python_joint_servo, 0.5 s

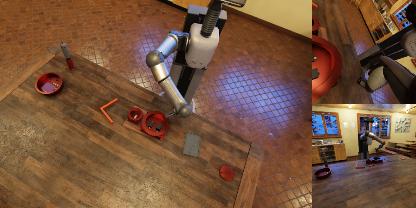R joints 111 23 47 93 137 84 36, 397 -89 132, 1 1 -100, -98 -18 -2, 0, tips 15 34 90, 16 45 91, 6 37 56, -8 35 50. Torso joints 772. Base. Camera 1004 -222 1168, -52 1 -85, -14 99 10
arm.servo_j([1.941, 0.403, 0.813, 1.619, 2.385, 1.468, 0.636])
arm.gripper.move(0.000)
arm.move_thumb(0.015, 0.034, 0.090)
arm.move_index(0.016, 0.045, 0.091)
arm.move_middle(0.006, 0.037, 0.056)
arm.move_ring(-0.008, 0.035, 0.050)
torso.move(0.772)
base.move(0.000, 0.000, 0.000)

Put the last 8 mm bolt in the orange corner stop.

arm.servo_j([1.939, 0.398, 0.814, 1.614, 2.386, 1.469, 0.636])
arm.move_thumb(0.015, 0.036, 0.089)
arm.move_index(0.017, 0.042, 0.089)
base.move(-0.105, -0.072, -0.002)
